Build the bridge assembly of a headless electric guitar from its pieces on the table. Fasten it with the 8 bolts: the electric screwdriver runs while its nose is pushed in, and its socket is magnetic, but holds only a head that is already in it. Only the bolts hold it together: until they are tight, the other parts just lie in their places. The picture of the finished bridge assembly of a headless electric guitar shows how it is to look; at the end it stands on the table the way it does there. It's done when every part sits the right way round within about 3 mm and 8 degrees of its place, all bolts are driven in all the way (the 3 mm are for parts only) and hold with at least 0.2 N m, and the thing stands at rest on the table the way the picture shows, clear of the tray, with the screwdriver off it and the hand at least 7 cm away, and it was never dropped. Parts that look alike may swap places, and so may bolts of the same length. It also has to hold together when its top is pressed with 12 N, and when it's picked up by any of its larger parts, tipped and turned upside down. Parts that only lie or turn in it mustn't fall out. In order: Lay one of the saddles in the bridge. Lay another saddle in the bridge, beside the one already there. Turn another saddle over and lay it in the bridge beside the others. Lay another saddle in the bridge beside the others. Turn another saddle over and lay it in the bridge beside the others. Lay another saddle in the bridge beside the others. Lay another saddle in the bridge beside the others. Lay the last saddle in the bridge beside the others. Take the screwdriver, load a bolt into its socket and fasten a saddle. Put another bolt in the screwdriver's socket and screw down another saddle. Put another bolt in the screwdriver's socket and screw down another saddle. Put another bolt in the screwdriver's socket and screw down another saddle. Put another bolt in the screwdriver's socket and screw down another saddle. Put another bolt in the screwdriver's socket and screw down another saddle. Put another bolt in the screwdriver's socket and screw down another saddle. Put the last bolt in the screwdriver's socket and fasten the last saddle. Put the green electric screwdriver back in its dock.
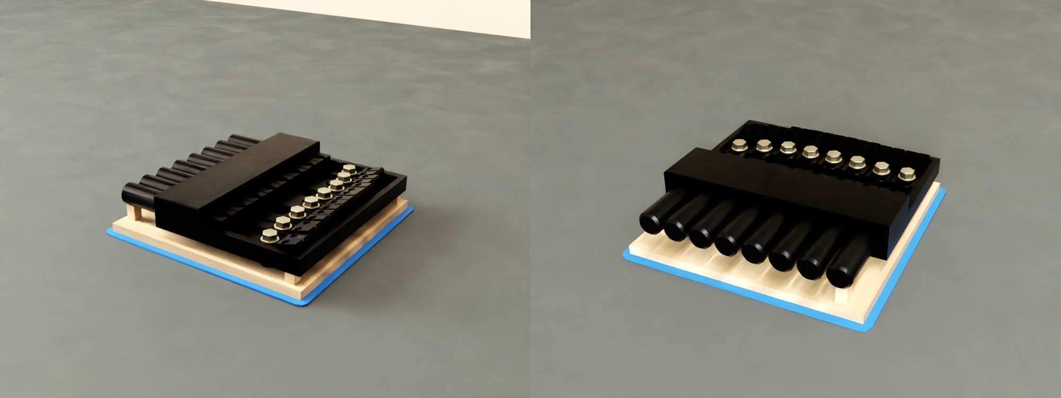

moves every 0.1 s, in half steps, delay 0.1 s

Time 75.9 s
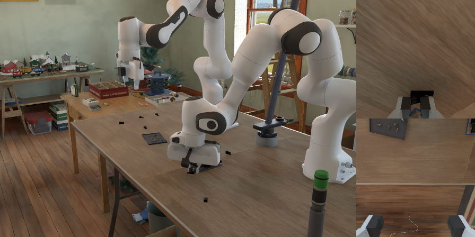C517 R446585628500600500552500415080e532500706 L512652558499600500405499532011e590521535

L555472576500446498500
L557480580500444500500
L559488580500442500500
L561494579500442498500
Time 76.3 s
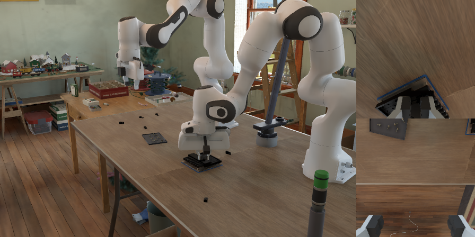C517 R446585628500600500552500415080e532500706 L523647574499600500400499492011e596512547

L559504572500446498500
L551516564502452498500
L538524552502462500500
L527524535500474500500
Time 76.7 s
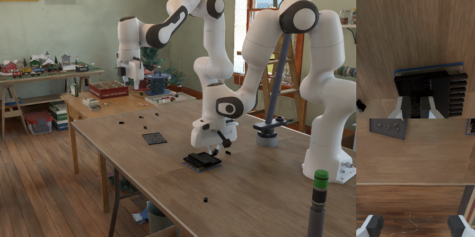C517 R446585628500600500552500415080e532500706 L535648588500600500411500454011e599508557

L517522523500486500500
L510520510500494500500
L504514502
hold
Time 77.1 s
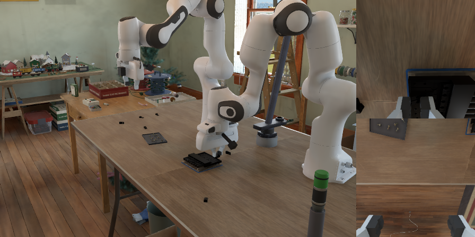C517 R446585628500600500552500415080e532499706 L538653592500600500416499446011e595510560

hold
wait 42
L498502502
L498506502
L498508502498498500500
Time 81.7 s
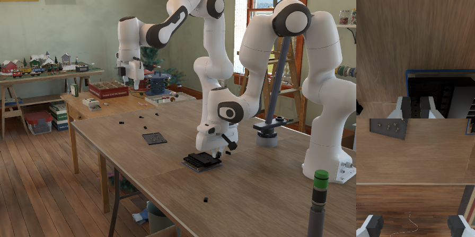C517 R446585628500600500552500415080e532499706 L538653592500600500416500446011e594511560

L498508500
L500510500500500500500
L500510500
L500508500
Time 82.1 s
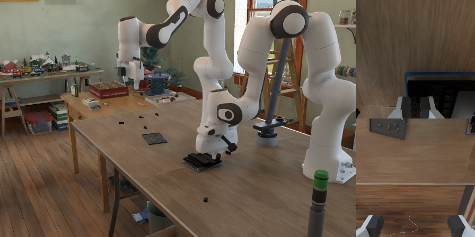C517 R446584628500600500552500415080e532500706 L538656592500600499416499446011e593512560

L500506498500498500500
L502504498
hold
L502502500
hold
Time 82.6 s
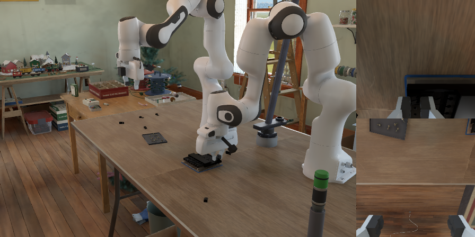C517 R446584628500600500552500415080e532500706 L538657592500600499417499445011e591513560

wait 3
Le502498508
hold
hold
L500500498500500500515
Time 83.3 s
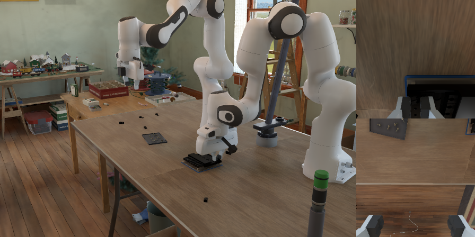C517 R446585628500600500552500415080e532500706 L538657592500600500416499445011e591513561

L500500498500500500508
hold
hold
L500494500
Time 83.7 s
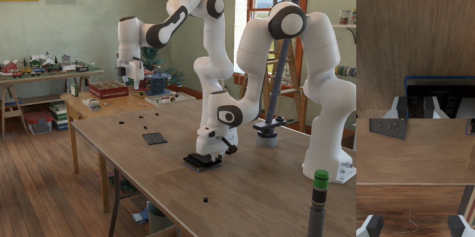C517 R446585628500600500552500415080e532500706 L538657592500600500417500445019e591513561

L500486502500500500503
L500478502
L500476500
L500480500
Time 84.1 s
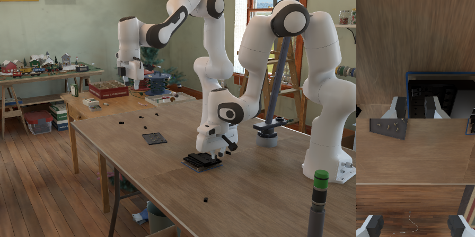C517 R446585628500600500552500415080e532500706 L538654592500600499417499445022e594511561

hold
hold
L500500500
hold
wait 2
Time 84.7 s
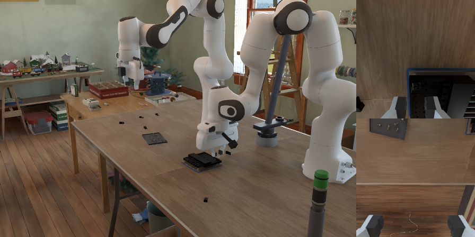C517 R446585628500600500552500415080e532500706 L538652592500600500417499445022e596510561

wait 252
L500498500
L500494500
L500488502500496500500
L504484508502488498500
L507484514504478494500
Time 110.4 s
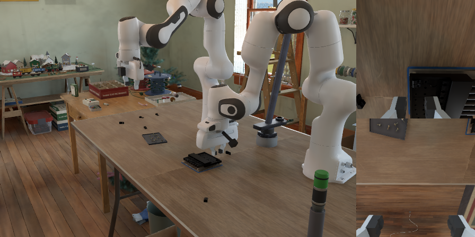C517 R446585628500600500552500415080e532500706 L538650593500600500418500443022e597509561

L513488521504466490500
L517496529505452484516
L523502537505440480500
L524506541505434476500
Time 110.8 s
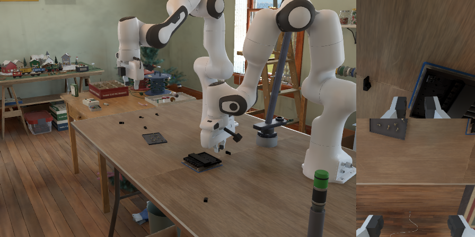C517 R446585628500600500552500415080e532500706 L541648598508600504438508422022e600507562

L524508543503432476500
L524508543499430474500
L524506545497432472500
L522506545495434470500
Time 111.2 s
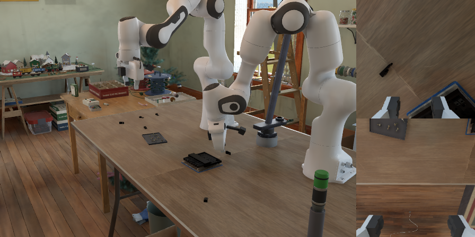C517 R446584628500600500552500415080e532500706 L546650607522597513488516402038e597509563

L524506543493436470500
L524508541491440470500
L521514537491448472500
L517520529493460478500
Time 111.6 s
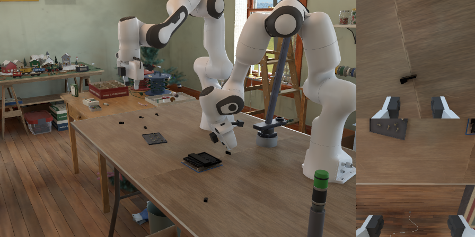C517 R446584628500600500552500415080e532499706 L552652616535591521536508407038e593511565

L511522518495474486500
L508520512498486492500
L502518506
L500514500
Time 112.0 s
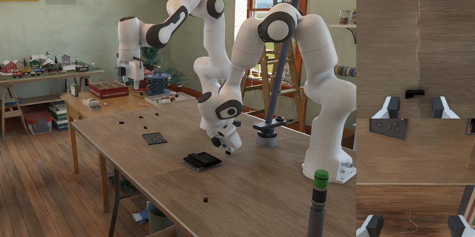C517 R446584628500600500552500415080e532499706 L554656619540588525553500415038e588515566

hold
L500502498500500500500
L500500500
hold
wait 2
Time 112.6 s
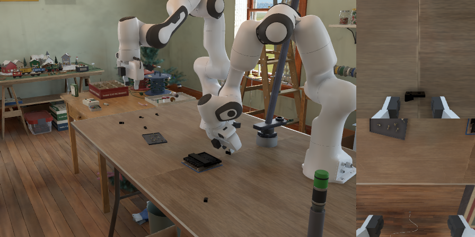C517 R446585628500600500552500415080e532500706 L554657619540588525553500415038e586516566

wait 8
L500502500
L500506502
L500512502
L500514500
L500514500
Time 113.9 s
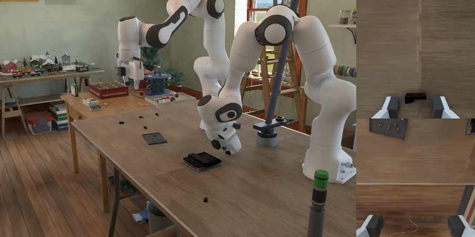C517 R446585628500600500552500415080e532500706 L554659620540588525553500415038e585517566

L500512500
hold
L498504500
hold
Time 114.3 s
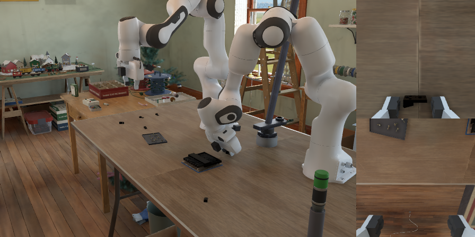C517 R446584628500600500552500415080e532499706 L554661619540588525552500415038e584519566

L500500500500500500481
hold
hold
hold
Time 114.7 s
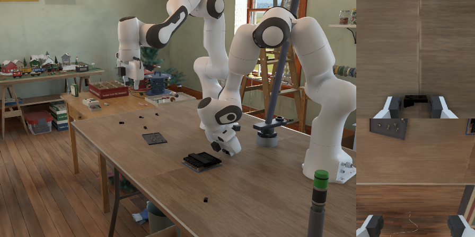C517 R446585628500600500552500415080e532500706 L553661619540588525552500415028e583519566

hold
hold
hold
L500500500500500500490
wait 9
Le504498512
hold
hold
